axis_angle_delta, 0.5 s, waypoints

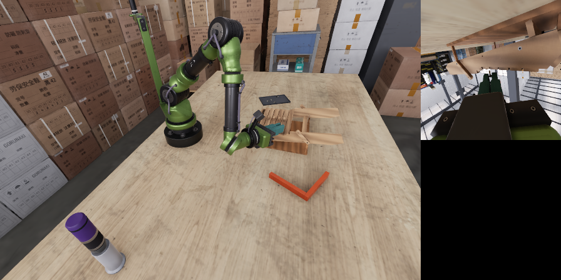R 297 -268 93, 98 13 -15, -13 99 -2, 6. Camera -134 -724 504, 27 76 -60, 91 -40 -10

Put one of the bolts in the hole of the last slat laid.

position: 0.0 0.0 -0.2; rotation: 0.75 0.57 -0.33 0.1; gripper: 0.0
